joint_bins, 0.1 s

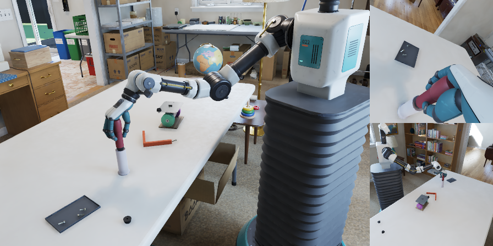R joints 49 17 61 19 -69 -7, 675 -368 166, 7 4 -100, 100 -1 7, 23, tips 16 30 123, 24 67 125, 6 69 125, -10 41 57, -22 41 51. Torso joints 357. Base. Camera 1051 597 682, -52 -74 -43, -81 59 -4

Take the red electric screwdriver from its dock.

128 128 128 128 128 128 23 128 128 128 128 128 128 128 128 128 128 128 128 128 128 128 128 128 128 128
